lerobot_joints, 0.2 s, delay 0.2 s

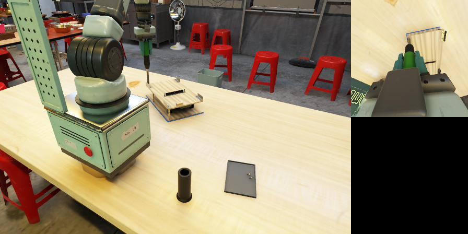R joints -15 40 15 88 -11 52 -25, 495 202 247, 1 2 -100, 84 -54 0, 30. Camera -430 -567 579, 72 46 -51, 54 -84 -1
{"j1.pos": -15.0, "j2.pos": 40.4, "j3.pos": 14.9, "j4.pos": 87.9, "j5.pos": -11.4, "j6.pos": 51.7, "j7.pos": -24.5, "grip.pos": 32}

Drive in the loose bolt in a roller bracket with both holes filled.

{"j1.pos": -15.0, "j2.pos": 40.5, "j3.pos": 14.9, "j4.pos": 87.8, "j5.pos": -11.4, "j6.pos": 51.8, "j7.pos": -24.6, "grip.pos": 0}
